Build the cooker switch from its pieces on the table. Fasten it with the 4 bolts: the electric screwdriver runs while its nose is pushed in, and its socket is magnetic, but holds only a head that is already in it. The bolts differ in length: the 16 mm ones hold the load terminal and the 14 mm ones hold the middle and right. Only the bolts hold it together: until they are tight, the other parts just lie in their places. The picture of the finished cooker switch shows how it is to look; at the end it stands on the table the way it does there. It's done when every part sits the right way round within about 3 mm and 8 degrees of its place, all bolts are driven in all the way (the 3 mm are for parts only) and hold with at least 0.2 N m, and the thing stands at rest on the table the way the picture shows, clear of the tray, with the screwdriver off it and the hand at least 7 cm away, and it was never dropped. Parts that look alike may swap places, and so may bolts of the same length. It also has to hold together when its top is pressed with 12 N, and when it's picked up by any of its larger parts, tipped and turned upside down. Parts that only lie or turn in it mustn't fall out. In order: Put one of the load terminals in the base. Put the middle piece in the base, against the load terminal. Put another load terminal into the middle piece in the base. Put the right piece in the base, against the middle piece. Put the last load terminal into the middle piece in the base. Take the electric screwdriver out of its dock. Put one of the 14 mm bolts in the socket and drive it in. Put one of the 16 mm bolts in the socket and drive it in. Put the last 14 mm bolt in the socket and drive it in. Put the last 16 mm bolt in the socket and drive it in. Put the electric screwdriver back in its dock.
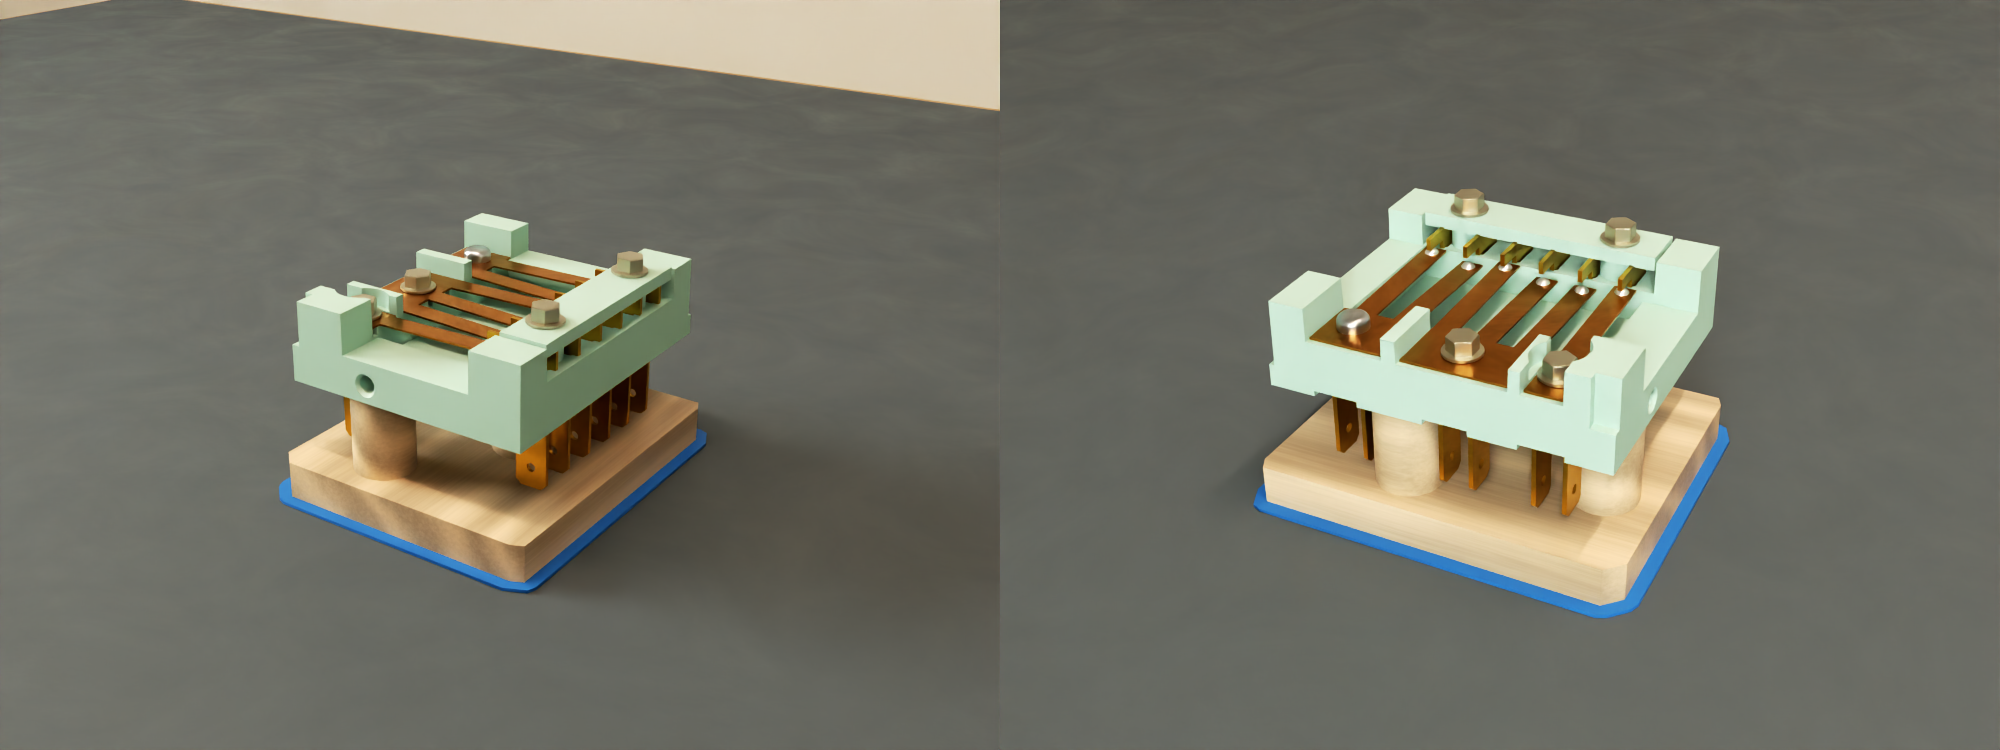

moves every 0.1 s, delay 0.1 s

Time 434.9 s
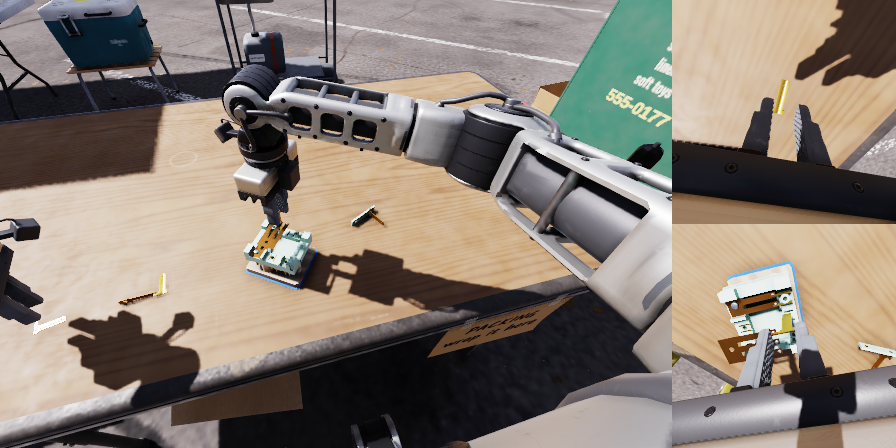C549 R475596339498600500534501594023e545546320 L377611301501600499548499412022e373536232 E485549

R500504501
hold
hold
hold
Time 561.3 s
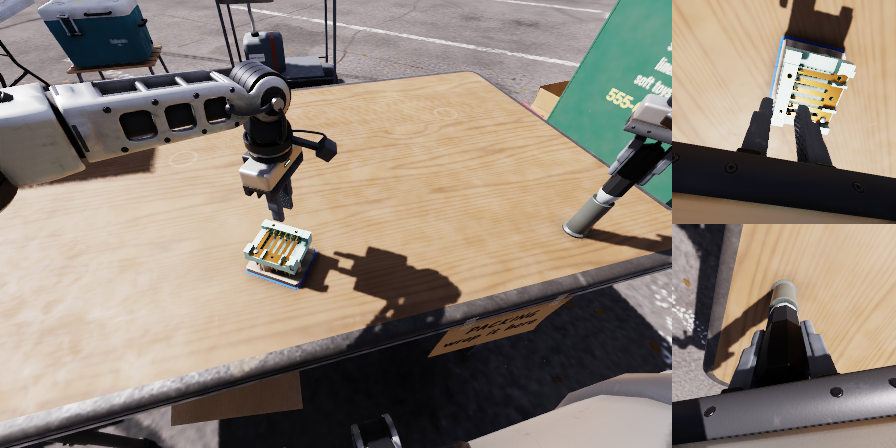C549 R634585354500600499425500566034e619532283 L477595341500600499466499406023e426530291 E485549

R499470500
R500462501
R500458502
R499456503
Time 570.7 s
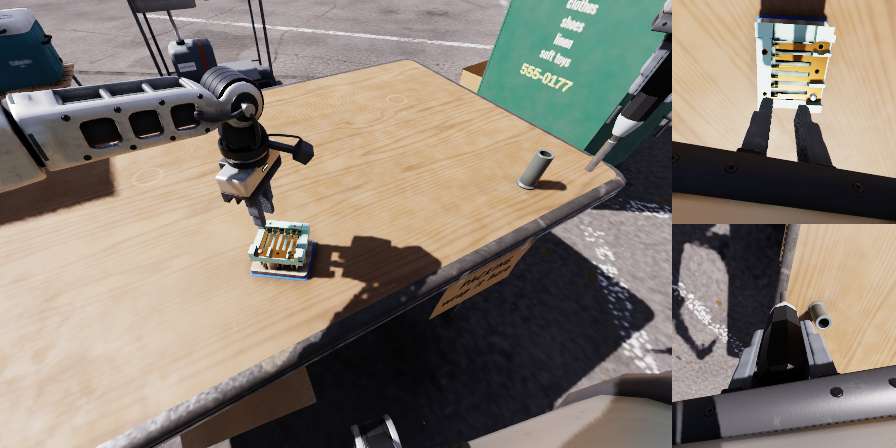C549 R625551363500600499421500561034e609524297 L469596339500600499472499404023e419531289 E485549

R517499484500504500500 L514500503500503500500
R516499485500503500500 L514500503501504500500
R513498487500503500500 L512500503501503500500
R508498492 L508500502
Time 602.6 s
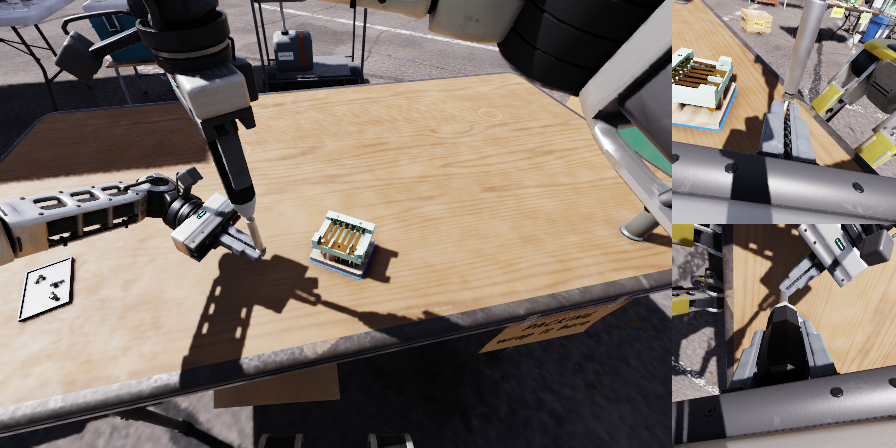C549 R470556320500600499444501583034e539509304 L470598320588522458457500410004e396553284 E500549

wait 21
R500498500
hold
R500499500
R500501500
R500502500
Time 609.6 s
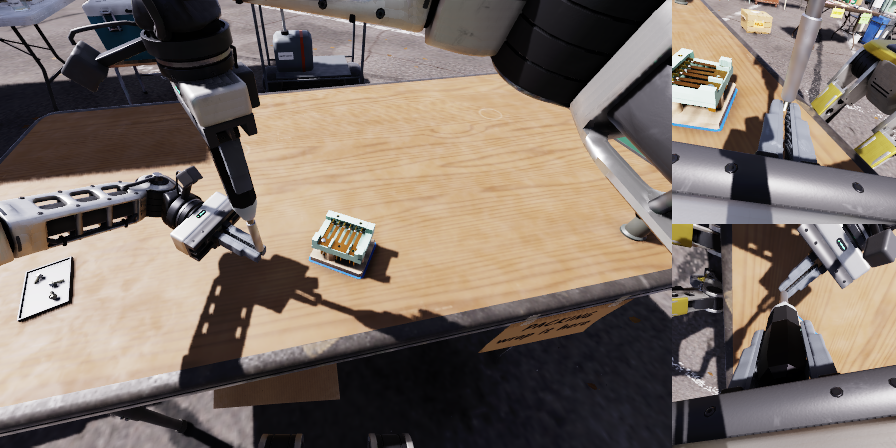C549 R470558320500600499444501583034e539511304 L470598320588522458457500410018e396553284 E500549

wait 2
L499500500
L495499501501500500500
L489497503501500501500
R502499500 L479497505503500503503
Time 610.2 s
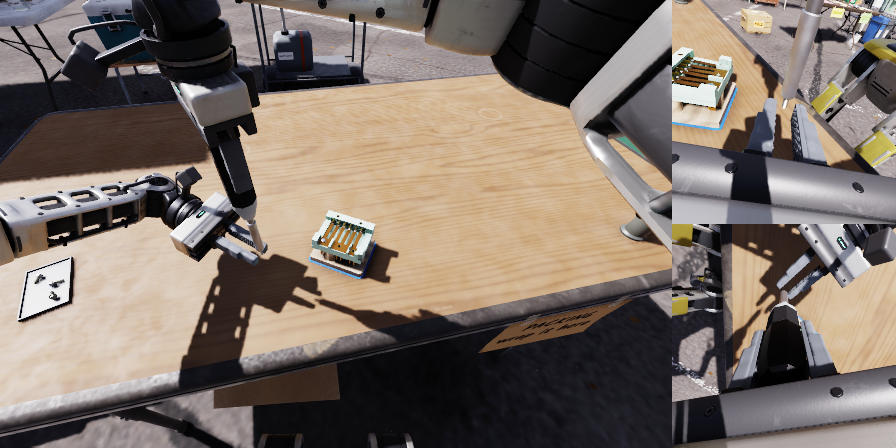C549 R470557320500600499444501583034e539511304 L469598320588522458457500410017e396553283 E500549

R506499500 L468500505506501506500e491487496
R514500502 L457504502510502509495
R524500505 L450507498514503513500
R534500508 L446509495516504516500
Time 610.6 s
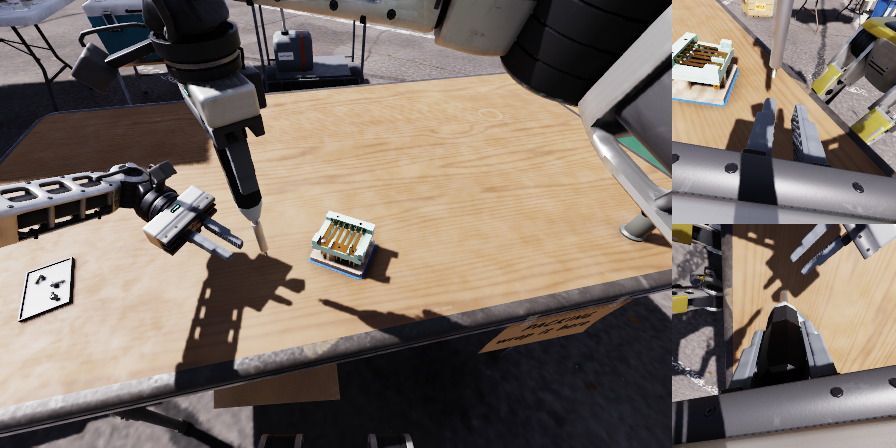C549 R473558321500600499444501583034e542511305 L456599322585533460456505410015e392549281 E500549

R542499509 L445509495516504517500
R547500509 L445508495516505518500
R547502510 L445507495516506518500e483480478
R543504511 L444506495516507518500
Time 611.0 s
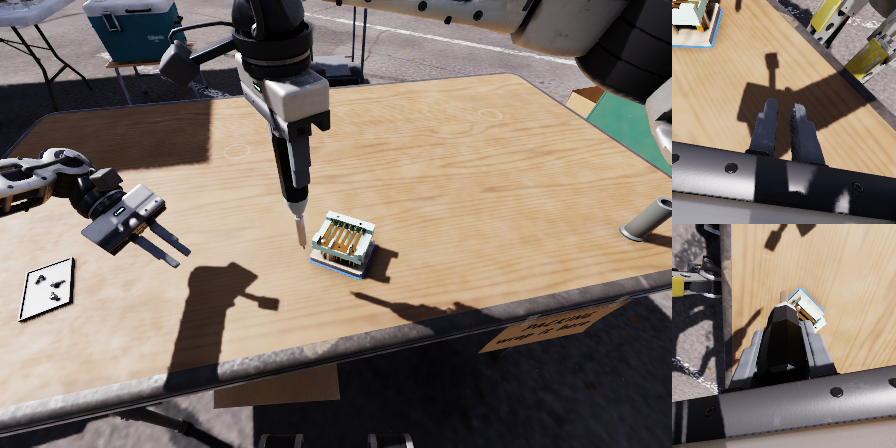C549 R490559324500600499444501583034e559512306 L432603319571561466448514416015e383541272 E500549

R537506512 L442507496515507518500
R528509509 L442509497514507519500
R519511505 L443508496514508519500
R511510502 L443507495513509519500
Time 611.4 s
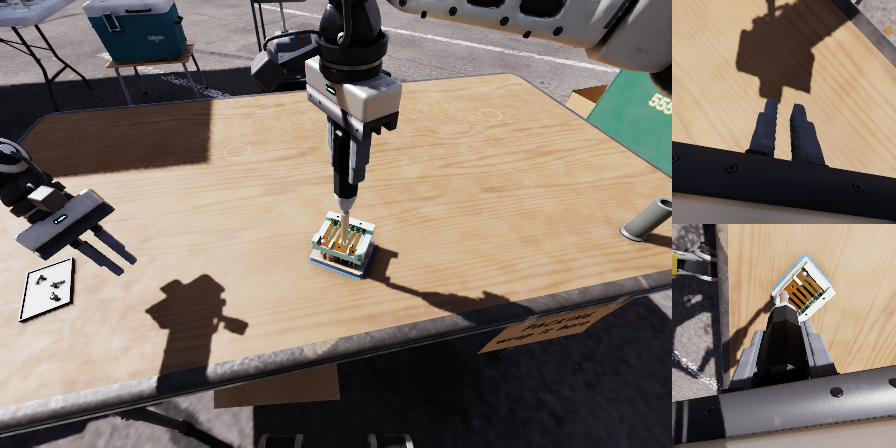C549 R506562329500600499444501583034e573515305 L408606318548585477436516425015e377535262 E500549

R504507501 L443505496513509520500
R501504500 L445505497512508520500
R500501500 L449504497510508519500
L456506497508507515500
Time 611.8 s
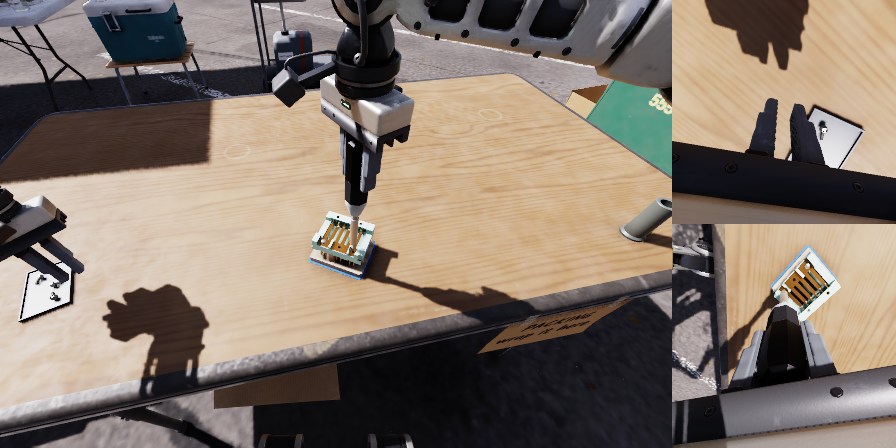C549 R509566330500600499444501583034e576517305 L383609316519598490423509437015e373533252 E500549

L466510498506505511500
L478512498504503508500
L489511499
L496508499
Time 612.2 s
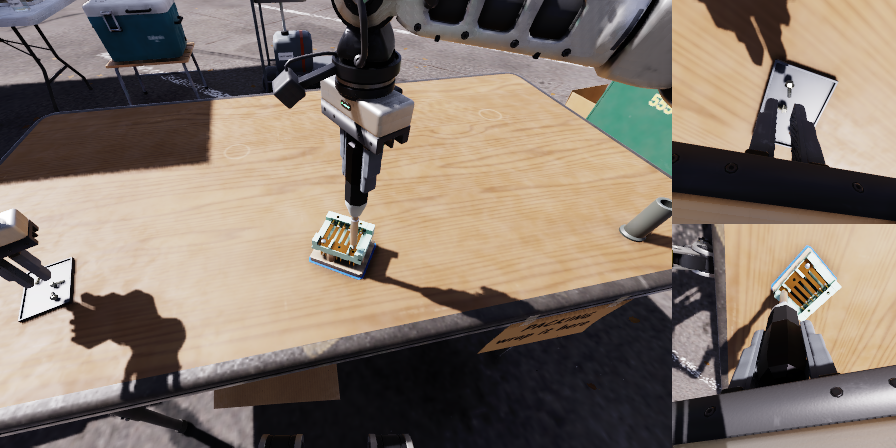C549 R509566330500600499444501583034e576517305 L368612315501600499417500444015e372532248 E500549

hold
hold
hold
hold
hold
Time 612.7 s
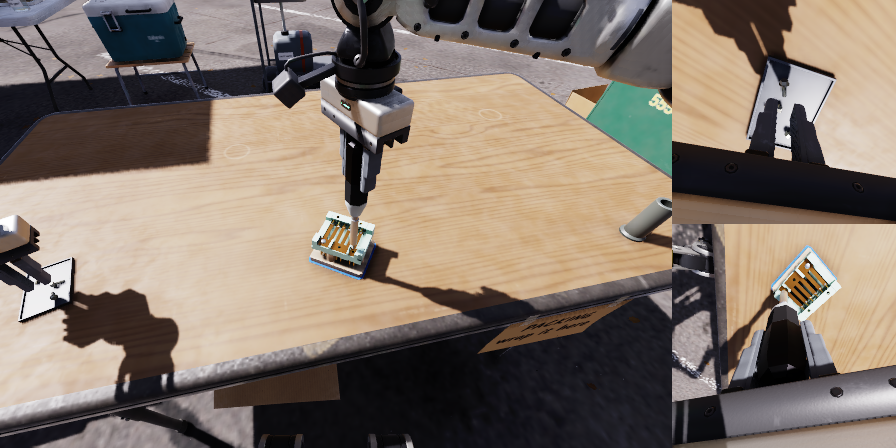C549 R509566330500600499444501583034e576517305 L367614315500600499417500444015e372533248 E500549

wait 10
R500499500
R500502500
R500504500
R501505500
R501503500
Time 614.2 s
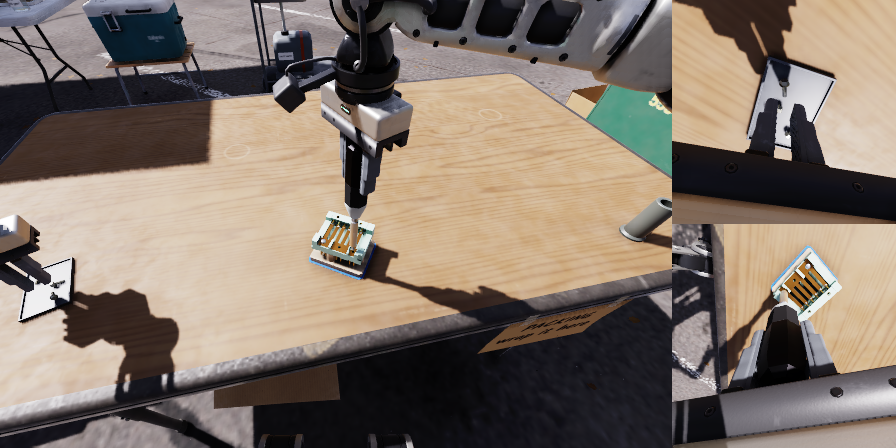C549 R509567330500600499444501583034e576518305 L367614315500600499417500444015e372533248 E500549

R500501500
hold
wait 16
R500500500
R501501500
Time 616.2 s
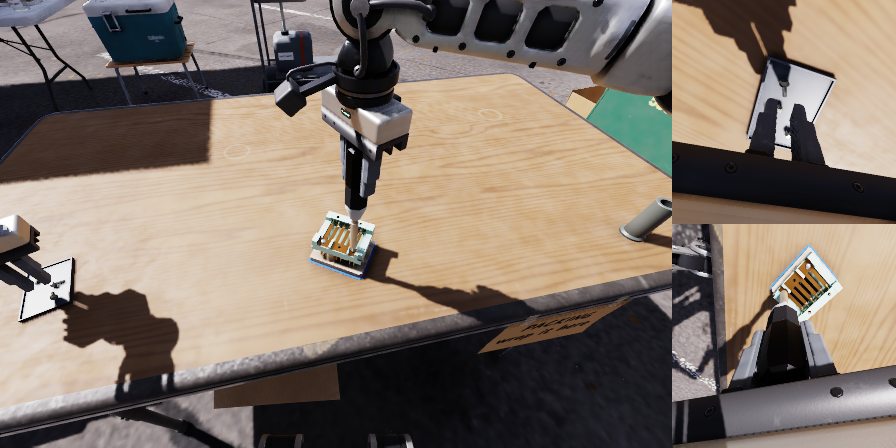C549 R509568330500600499444501583034e576518305 L367614315500600499417500444015e372533248 E500549

R501502500
R500503500
hold
hold
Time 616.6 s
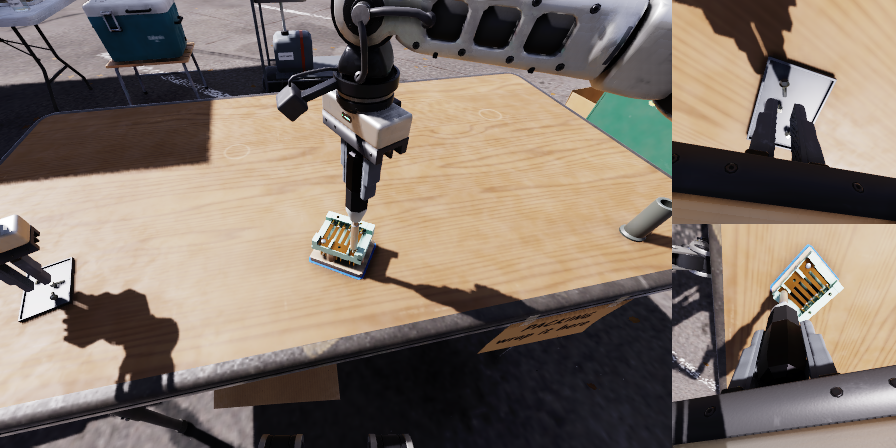C549 R509570330500600499444501583034e576519305 L367614315500600499417500444015e372533248 E500549

hold
hold
Re500506501
hold
hold
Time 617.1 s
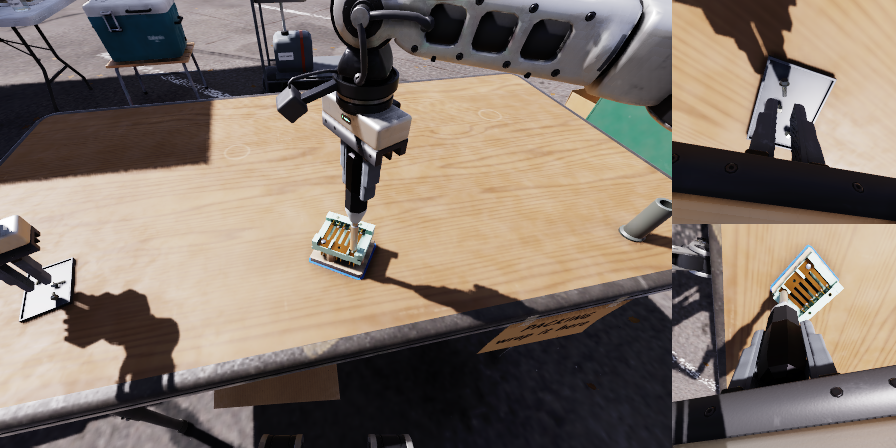C549 R509570330500600499444501583034e576521305 L367615315500600499417500444015e372533248 E500549

hold
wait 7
R500500500
R500502500
R500503499
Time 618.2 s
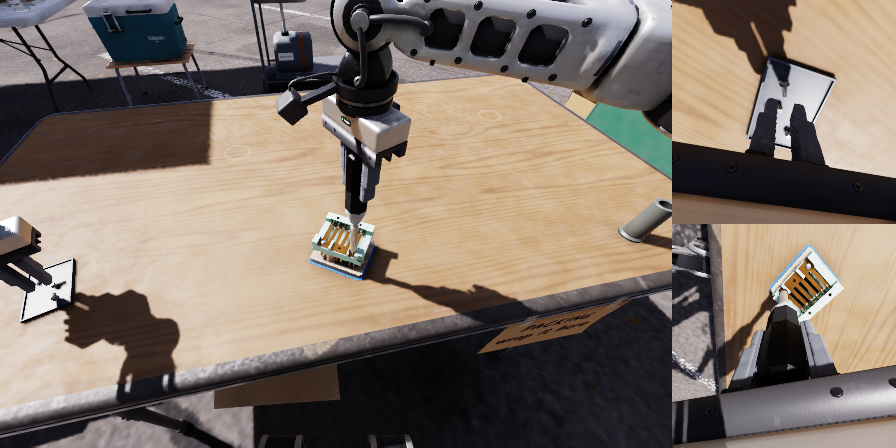C549 R509571330500600499444501583034e576522305 L367615315500600499417500444015e372533249 E500549

R500504499
R500504500
R499504500
R499505500
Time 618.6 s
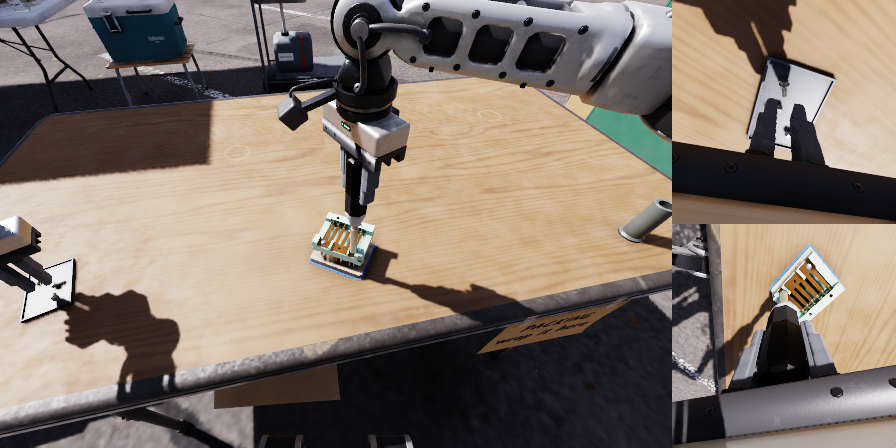C549 R509572330500600499444501583034e576523306 L367615315500600499417500444015e372533249 E500549

hold
R500504500
hold
hold
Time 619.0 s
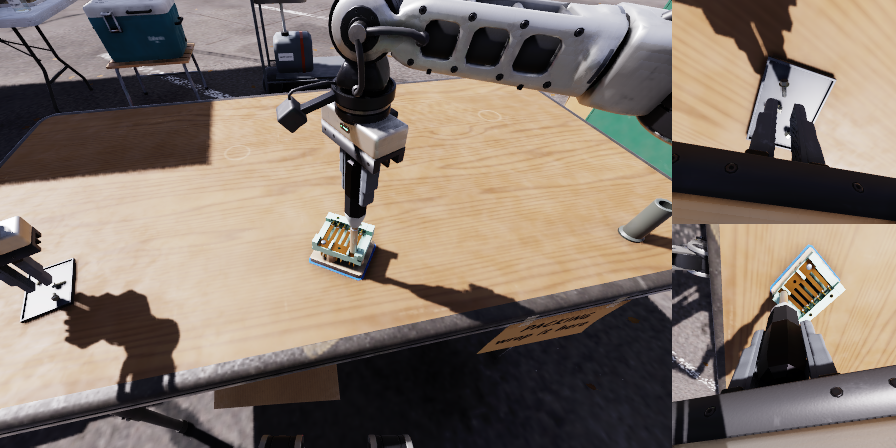C549 R509573330501600499444501583034e576523306 L367615315500600499417500444015e372533249 E500549

hold
hold
R500504500
hold
